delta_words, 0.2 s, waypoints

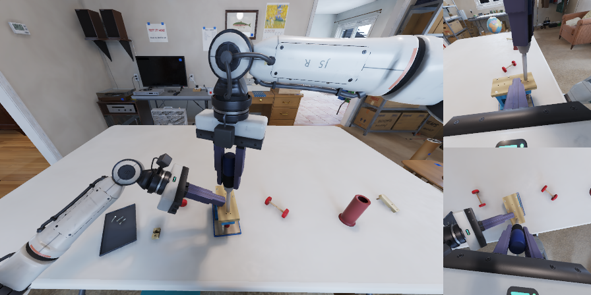R 18 263 261, 0 100 0, 93 0 -36, 30. L -4 377 287, 87 49 4, 5 0 -100, 0. Base. Camera 496, 0 54 84, 100 0 0

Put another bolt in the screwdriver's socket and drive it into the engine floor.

R right 1 down 7 away 1 tipaway 0 close 30 L down 2 tipaway 0 B500500500
